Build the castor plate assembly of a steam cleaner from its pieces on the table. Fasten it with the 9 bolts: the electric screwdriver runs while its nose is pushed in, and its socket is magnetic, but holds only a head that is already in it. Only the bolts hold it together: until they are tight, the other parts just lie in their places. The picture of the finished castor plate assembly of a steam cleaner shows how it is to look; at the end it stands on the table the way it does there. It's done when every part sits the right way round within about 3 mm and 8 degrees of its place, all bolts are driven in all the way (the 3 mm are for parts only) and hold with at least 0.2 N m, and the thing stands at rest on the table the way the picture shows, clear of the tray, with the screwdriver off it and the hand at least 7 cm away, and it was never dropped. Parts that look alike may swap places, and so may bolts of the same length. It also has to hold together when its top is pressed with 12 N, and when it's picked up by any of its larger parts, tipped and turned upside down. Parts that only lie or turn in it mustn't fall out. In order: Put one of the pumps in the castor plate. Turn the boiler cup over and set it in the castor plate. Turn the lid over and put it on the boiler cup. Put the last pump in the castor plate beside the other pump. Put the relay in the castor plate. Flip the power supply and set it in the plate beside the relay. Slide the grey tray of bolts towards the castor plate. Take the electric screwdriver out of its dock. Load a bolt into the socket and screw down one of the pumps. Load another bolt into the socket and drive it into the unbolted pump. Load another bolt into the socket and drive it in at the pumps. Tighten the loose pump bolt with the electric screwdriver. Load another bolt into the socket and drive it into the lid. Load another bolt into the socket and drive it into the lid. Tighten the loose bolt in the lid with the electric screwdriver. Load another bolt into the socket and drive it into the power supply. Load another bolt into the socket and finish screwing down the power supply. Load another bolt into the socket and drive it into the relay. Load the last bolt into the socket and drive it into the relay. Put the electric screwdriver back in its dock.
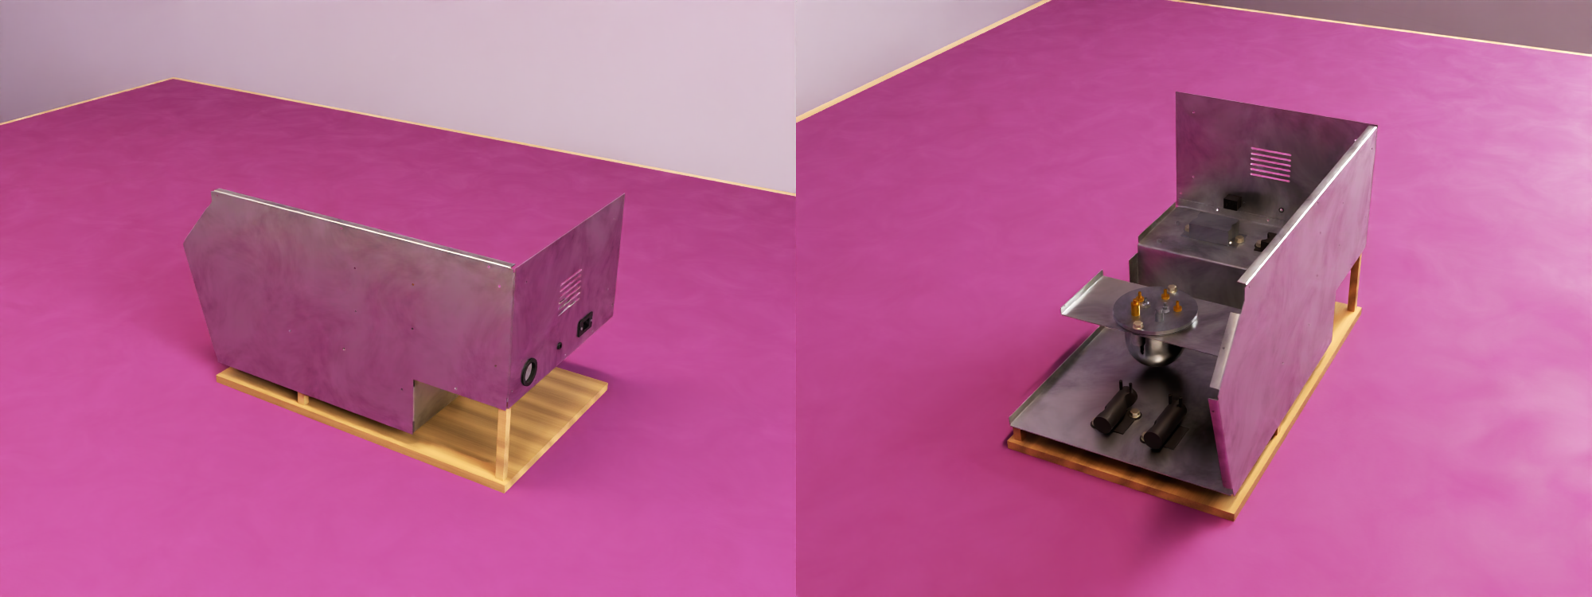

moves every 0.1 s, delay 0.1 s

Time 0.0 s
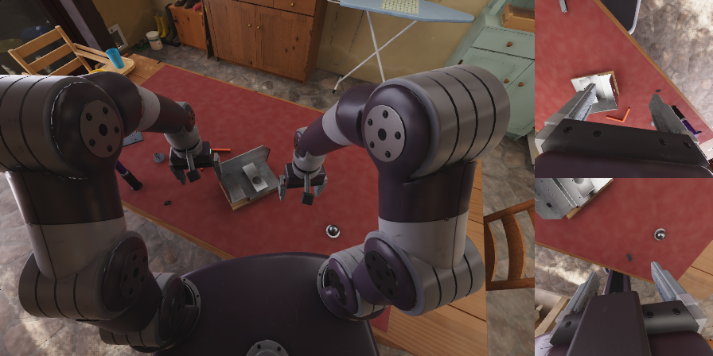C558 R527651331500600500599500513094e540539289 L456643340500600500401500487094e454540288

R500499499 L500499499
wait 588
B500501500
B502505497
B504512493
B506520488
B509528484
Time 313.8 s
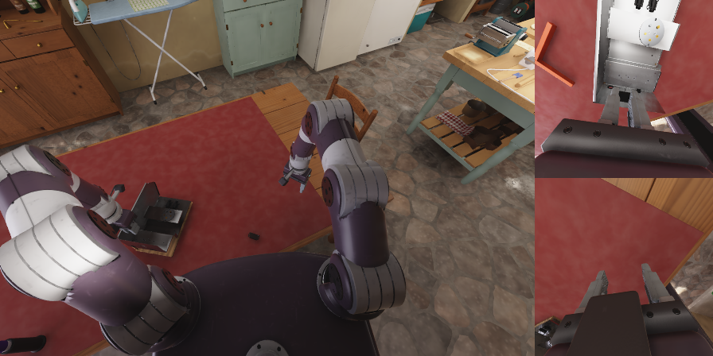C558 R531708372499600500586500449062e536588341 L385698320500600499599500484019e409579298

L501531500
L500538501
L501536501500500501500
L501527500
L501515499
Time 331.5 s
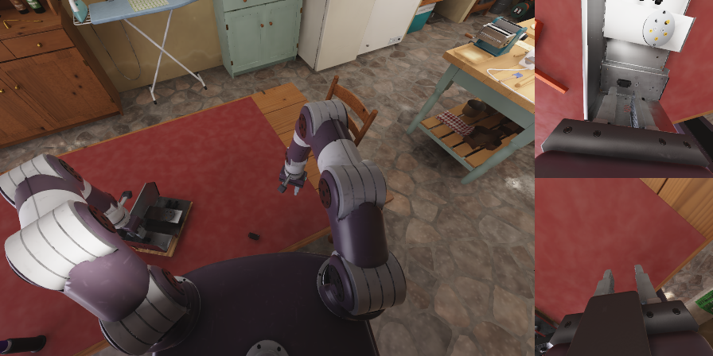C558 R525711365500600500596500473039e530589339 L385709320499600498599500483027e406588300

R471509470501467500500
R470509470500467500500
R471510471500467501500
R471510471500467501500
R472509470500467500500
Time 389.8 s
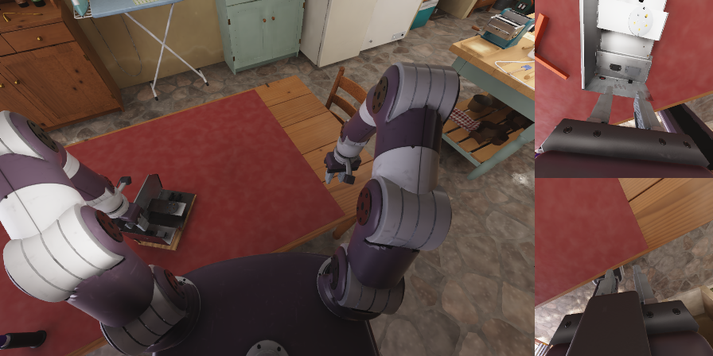C558 R561671356500600500599500513034e554555318 L397683318499600498599500484038e415562298

B485538500
B484543500
B482548500
B480551500
B479554500
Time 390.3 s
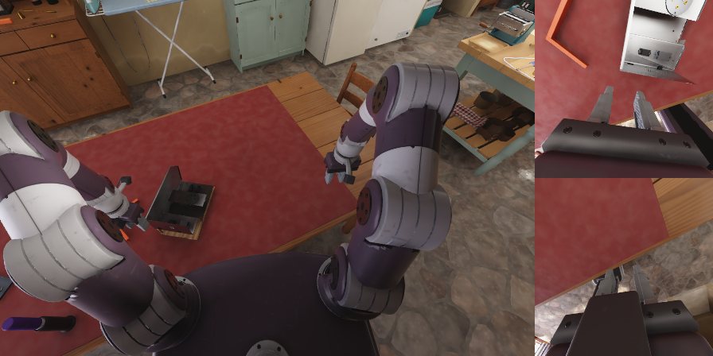C558 R561671356500600500599500513034e554555318 L397683318500600498599500484038e416562298

B477559500
B476562500
B475564500
B474567500
B473569500
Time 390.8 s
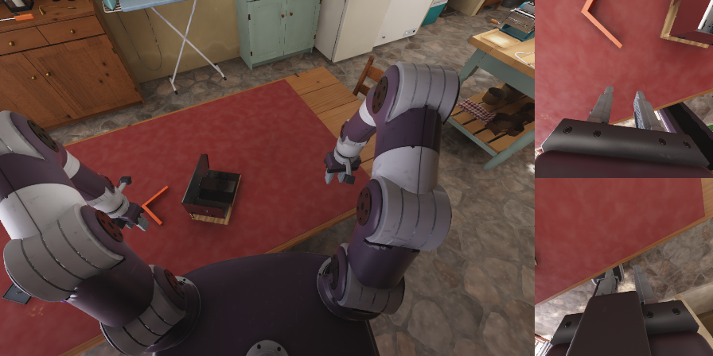C558 R561671356500600500599500513034e554555318 L397683319500600498599500484038e416562298

B473570501
B473571501
B472572500
B472573500
B472572500
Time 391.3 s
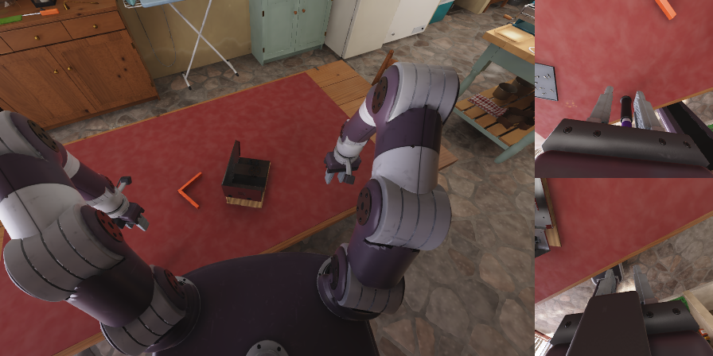C558 R561671356500600500599500513034e555555318 L397683319500600498599500484038e416562298

B472572500
B472570500
B473570500
B474568500
B475565500
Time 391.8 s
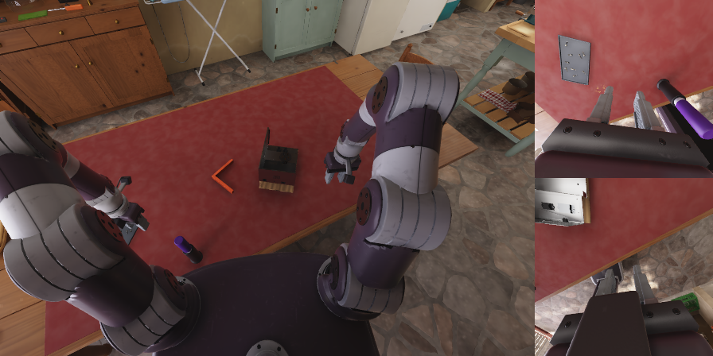C558 R561671356500600500599500513034e555555319 L398683319500600498599500484038e416562299

B475562500
B477560500
B478557500
B480553500
B481549500
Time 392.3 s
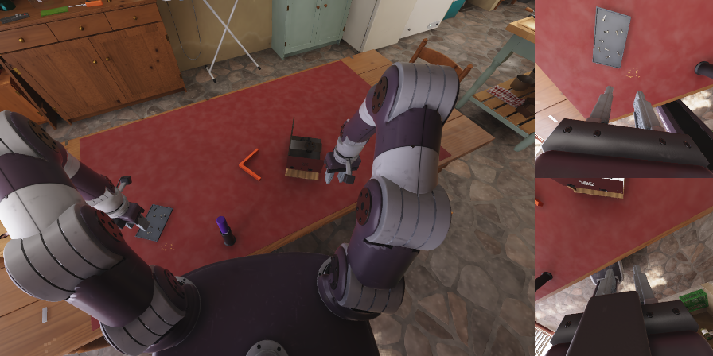C558 R561670356500600500599500513034e555555319 L398683319500600498599500484038e416562299

B483544501
B484540500
B486536500
B488531500
B490525500
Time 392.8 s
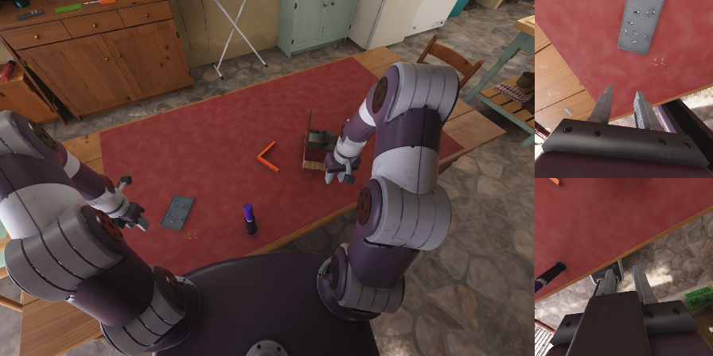C558 R561670356500600500599500513034e555555319 L398683319500600498599500484038e416562299

B492520500
B494515500
B497509500
hold
hold
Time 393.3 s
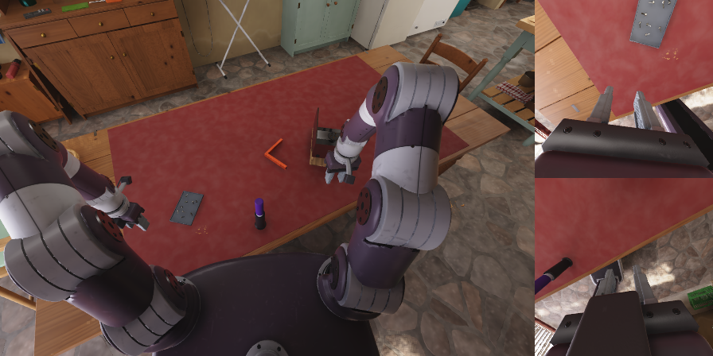C558 R561670356500600500599500513034e556555319 L398683319500600498599500484038e417562299

hold
hold
hold
hold
hold
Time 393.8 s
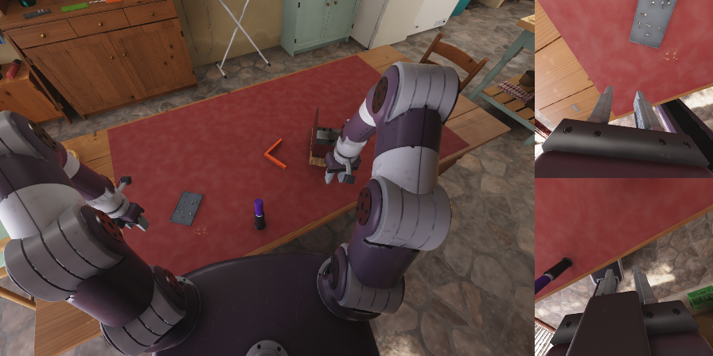C558 R561671356500600500599500513034e555555318 L397683319500600498599500484038e416562298

hold
hold
hold
hold
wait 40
L500499499500500500471
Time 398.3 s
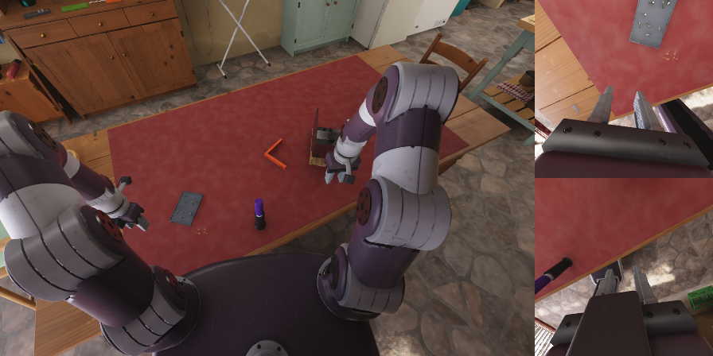C558 R561671356500600500599500513034e555555318 L397683319500600498599500484038e416562298

L501500501500503500500
L502502503500508500500
L504504505500515500500
L505507508500521500500
L507509512500528499500
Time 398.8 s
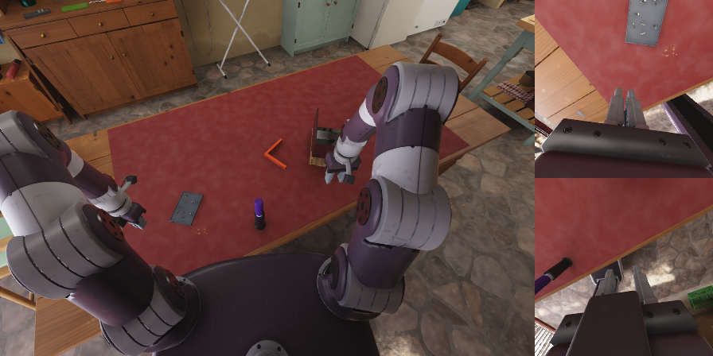C558 R561671356500600500599500513034e555555318 L399685321499600498594500465009e416564301

L508511515501533499500
L508512517501536499500
L507511517500536500500
L507511516500536500500
L508512515501536499500
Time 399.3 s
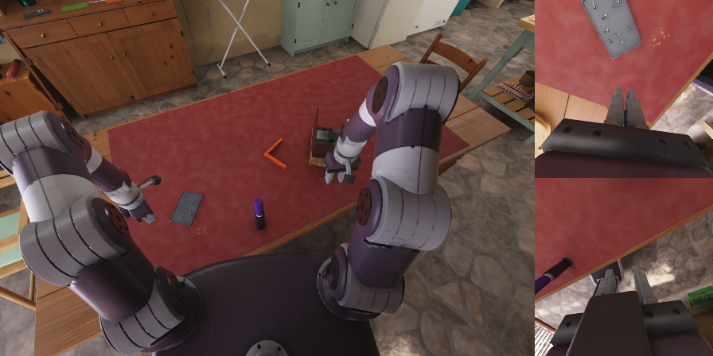C558 R561671356500600500599500513034e555555318 L402692330499600498554499416009e418570308

L508513515501536499500
L507512516501536499500
L507512516500535500500
L507512517501536500500
L507512516501536500500
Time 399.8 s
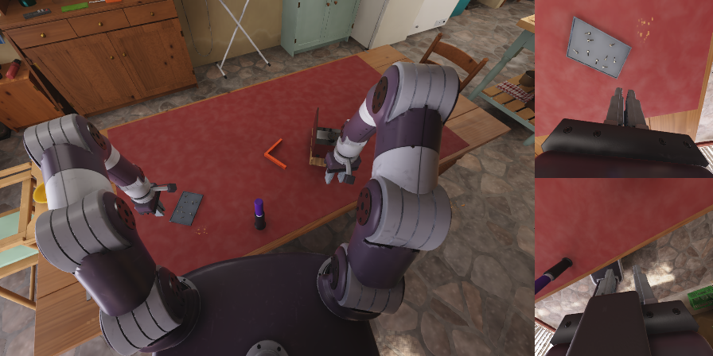C558 R561671356500600500599500513034e555555318 L406699338500600499492499400009e420578314

L507512516501536499500
L507512516500536499500
L507512517500536500500
L507512517501536500500
L507512517501536500500
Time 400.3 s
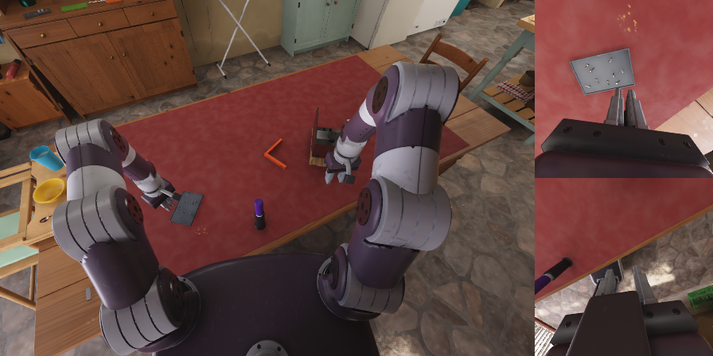C558 R561671356500600500599500513034e555555318 L409706348500600499433499426009e422586320

L507512516501535500500
L507513515501535500500
L507511513501532500500
L506508511500527500500
L505505508500519500500
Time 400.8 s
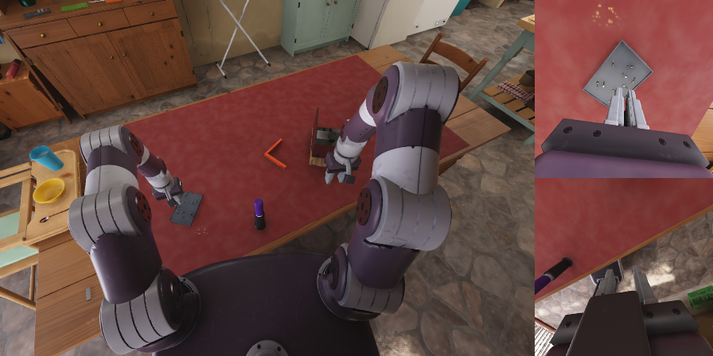C558 R561671356500600500599500513034e555555318 L413712355500600499403500476009e425593324

L503503505501512500500
L501501502501506500500
hold
hold
L500499499500500500500
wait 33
L503501499501502500504
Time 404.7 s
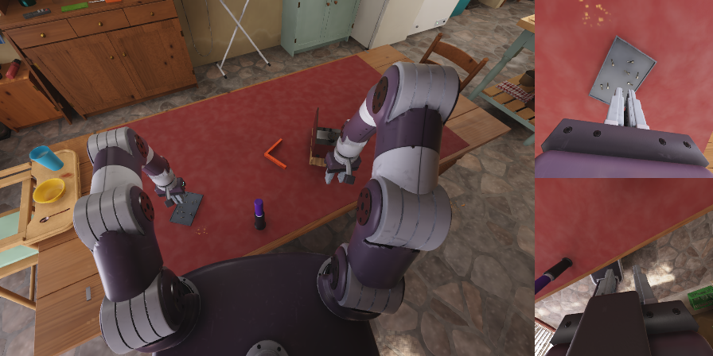C558 R561671356500600500599500513034e555555318 L413713357500600499401500487009e426595325

L509504499501505500500
L518510499502511500500
L528517498504518499500
L532522497505521499500
L526523496504517500500
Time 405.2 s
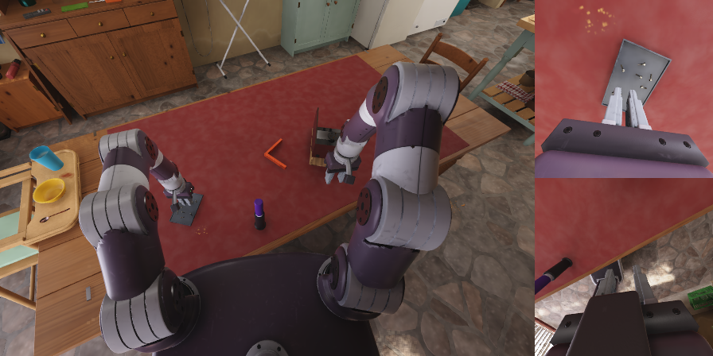C558 R561671356500600500599500513034e555555318 L424720357501600504401501510013e431599327

L516520496503511500500
L507515497502505499500
L502511498501502499500
L500506499
L501503499
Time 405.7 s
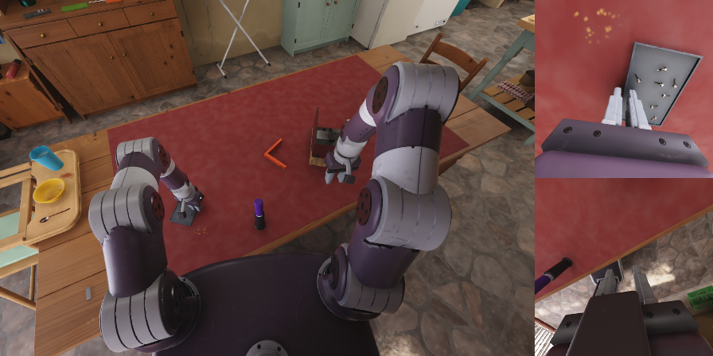C558 R561671356500600500599500513034e555555318 L428728356502600506402501521013e433605327

hold
L500499499500500500487
hold
hold
hold
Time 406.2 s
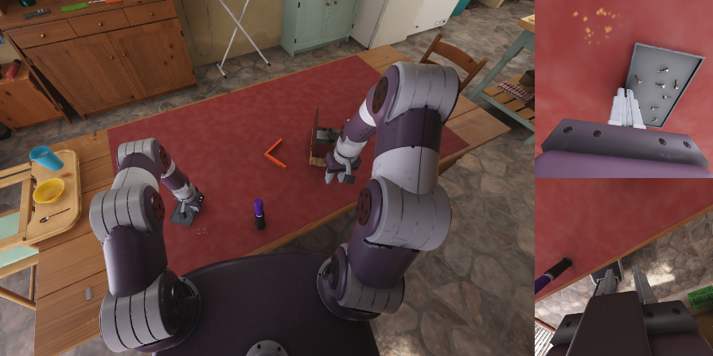C558 R561671356500600500599500513034e554555318 L428728356502600506402501521003e433606327

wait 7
L501499500
L503499500
L507499501
L511498501
L515498502
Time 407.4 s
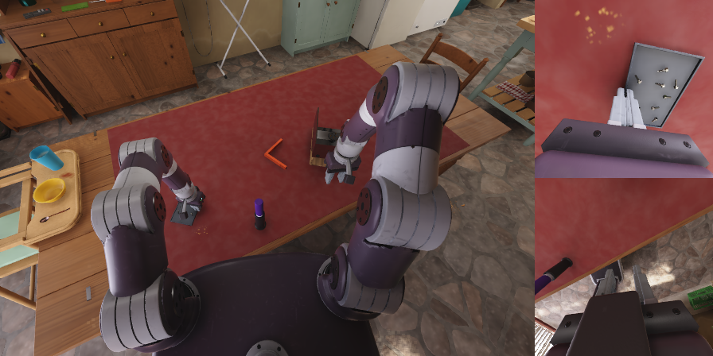C558 R561671356500600500599500513034e555555318 L430728356502600507402501520003e435605328

L517498503
L520498504
L521498504
L522499504
L522499504
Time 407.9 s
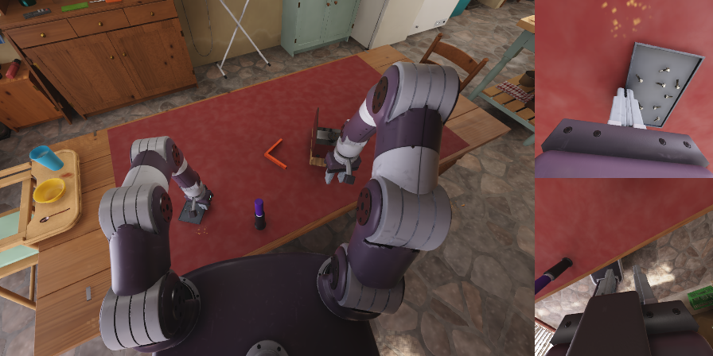C558 R561671356500600500599500513034e555555318 L439728358501600506402500520003e442605330

L523499505
L523499505
L523499506
L522499506
L523499505
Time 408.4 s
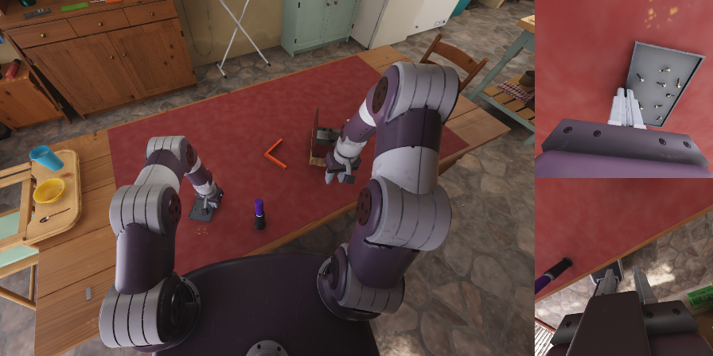C558 R561671356500600500599500513034e555555318 L449728360501600506402500520003e450606331

L524499505
L522499505
L523499506
L522499506
L522499505
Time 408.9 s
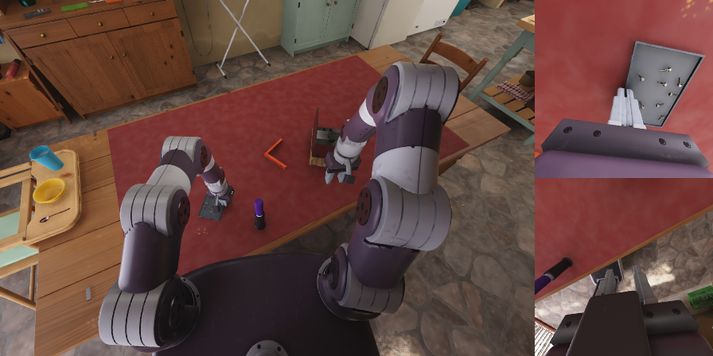C558 R561671356500600500599500513034e555555318 L459728363501600506402500521003e457607331

L522499505
L523498505
L522498505
L520498505
L515498504
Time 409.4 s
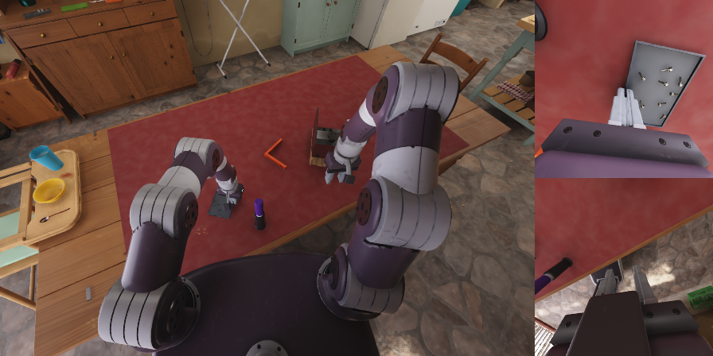C558 R561671356500600500599500513034e555555318 L469728365502600506402500520003e464608331

L512498504
L509498503
L506498502
L504498502
L502498501501500500515
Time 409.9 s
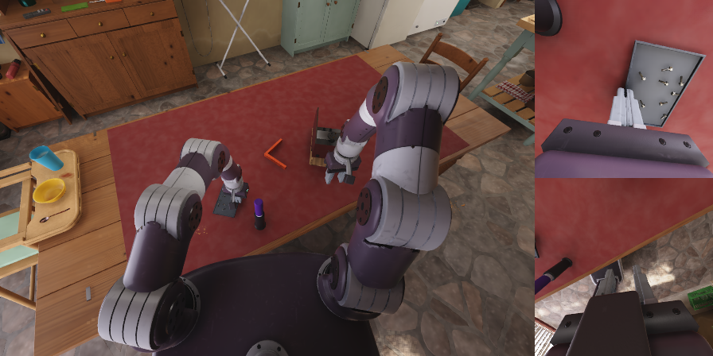C558 R561671356500600500599500513034e555555318 L473728366502600506402500520003e466609331

L501498500501500500510
hold
L499496499
L499491498500500500497
L499479498
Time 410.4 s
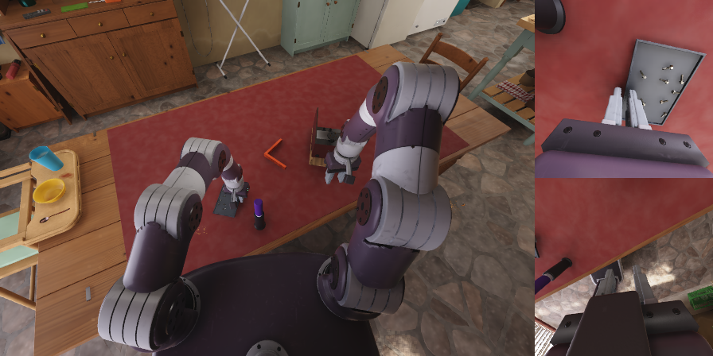C558 R561671356500600500599500513034e554555318 L473726366502600507402500520010e466607330

L499468497
L499466498
L499472498
L499483499
hold
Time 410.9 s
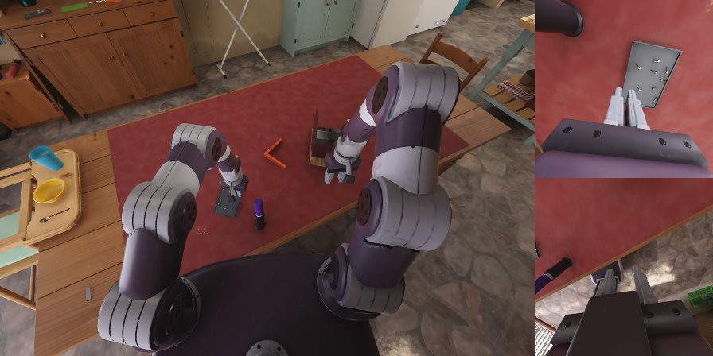C558 R561671356500600500599500513034e554555318 L473712366502600507402500520010e466594329

hold
hold
hold
L500499498
hold
hold
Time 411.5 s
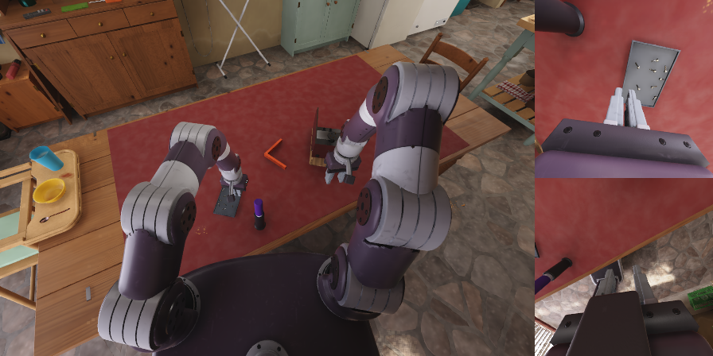C558 R561671356500600500599500513034e554555318 L473712365501600507402500520010e466594328

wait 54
R499499499500500500516 L499499499
R495499498 L496497497
R489499496 L492494495500499500500
R478499493 L484489492500497500500
R468499491 L475483490499496500500
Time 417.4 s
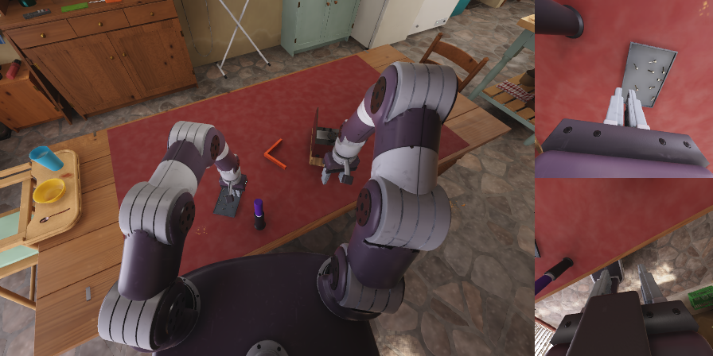C558 R558671355500600500599500513050e551554317 L470711364501600507402500519010e463591328

R458497489 L467477486499495500500
R451496487 L463473482499494500500
R448496485 L461471479498493500500
R448496484 L460470478498493500500
R448497483 L460469478498493500500
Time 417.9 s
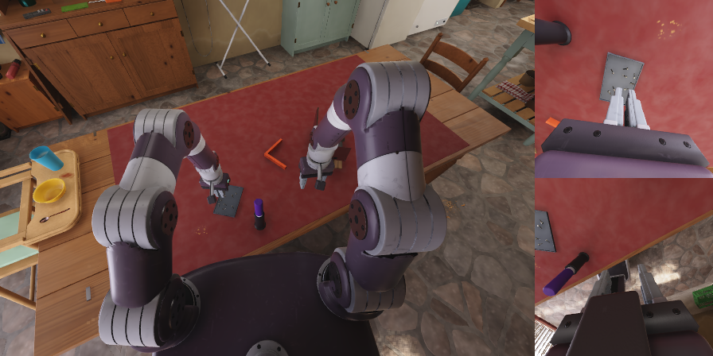C558 R535670349501600500599499513050e538552314 L453698356501600505400501509010e451576322

R448498483 L461469480498493501500
R447498485500500501500 L461468480498493501500
R447498487 L461468479498493501500
R451497488 L461468480498494500500
R458495488 L462468481497494500500
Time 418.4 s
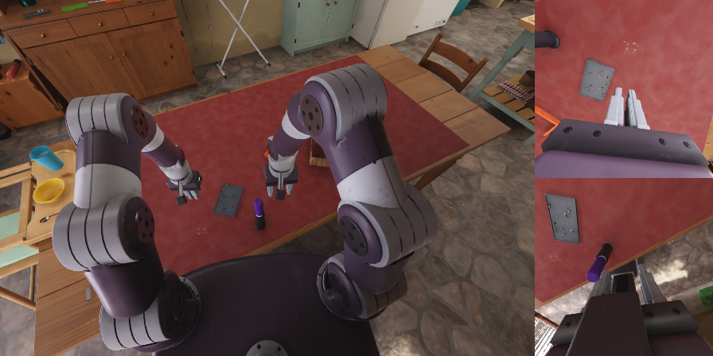C558 R508669342501600501599499513050e523552309 L433682346501600503400501497010e439562311

R470496490 L466472481497494501500
R481497493 L471478482498494501500
R490498496500500501500 L479484486
L487489491499498501500
L494494495
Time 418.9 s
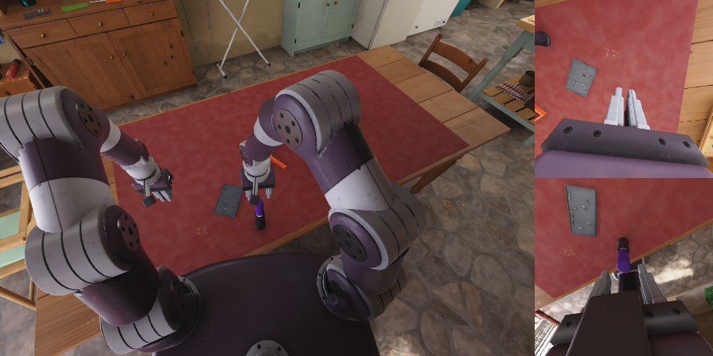C558 R496668339500600501599500512050e519552307 L418671338501600501401501488010e433555302

L498498498499499501500
hold
L501499499
hold
hold
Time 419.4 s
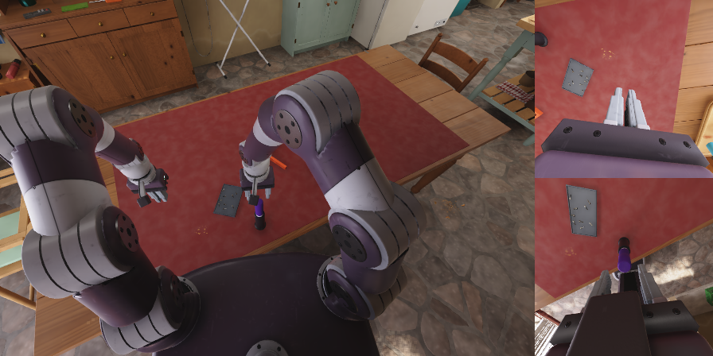C558 R496668339500600500599500513050e519552307 L417670337500600500401500487010e433555302

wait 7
R501500499
R502505499
R502511498
R502520496
R501527495
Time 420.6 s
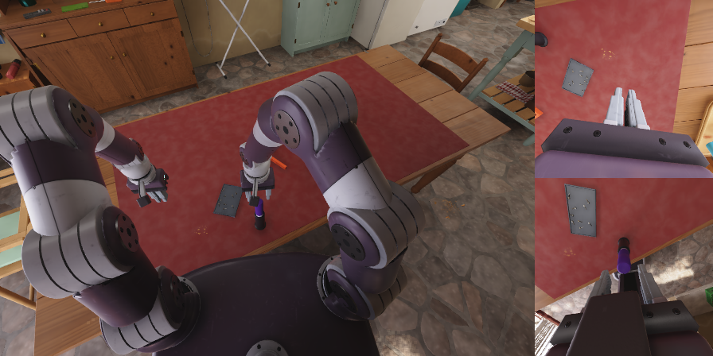C558 R496671338500600500599500513050e517555309 L417670337500600500401500487010e433555302

R501531496
R501532497
R501530498
R501528499
R501522499
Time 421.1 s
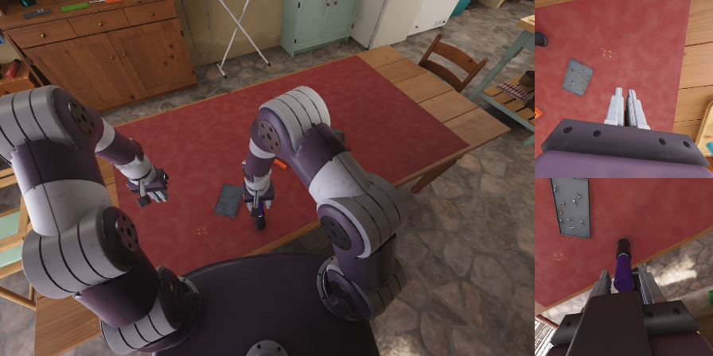C558 R496687337500600500599500512050e512567316 L417670337500600500401500487010e433555302

R501516499
R501510499
R501505499
R501502499
hold
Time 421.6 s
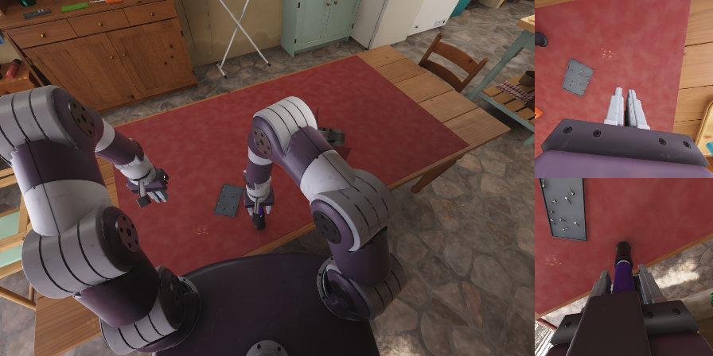C558 R496694337500600500599500513050e510571318 L417670337500600500401500487010e433555302

hold
R501499499500500499460
R501499499500500499460
R501499499500500500460
R501499499500500500490
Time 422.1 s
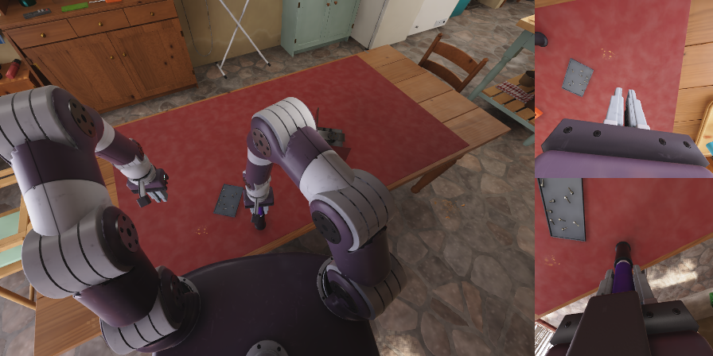C558 R496694337501600500599499513031e510571318 L417670337500600500401500487010e433555302

R502499499500500500490 L502499499
R502499499500500500490
hold
hold
hold
hold
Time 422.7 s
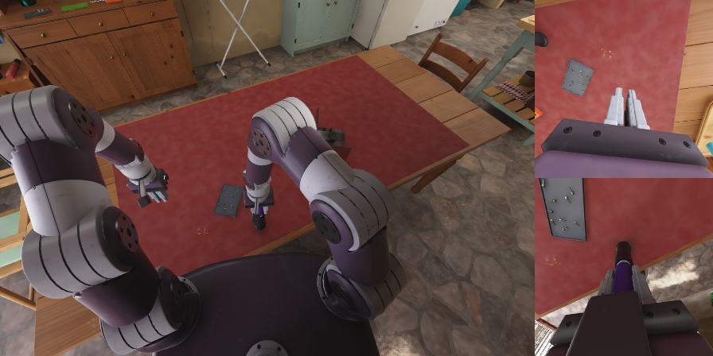C558 R496694337500600500599500513031e510571318 L417670337500600500401500487010e433554302

hold
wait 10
R501498499
R501493499
R501485499
R501472499
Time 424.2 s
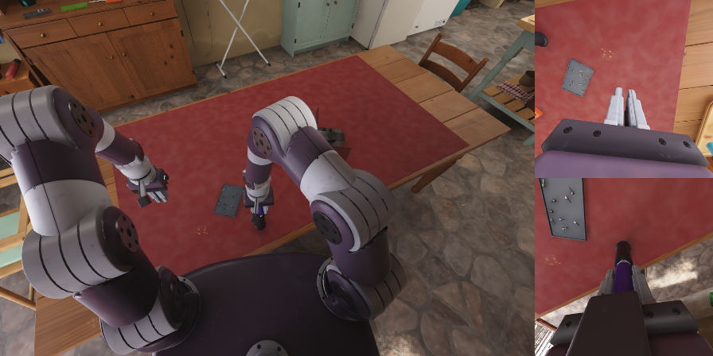C558 R496692337501600500599499513031e511569317 L417670337500600500401500487010e433554302

R501461500
R500454501
R499452502
R499453501
R500455500
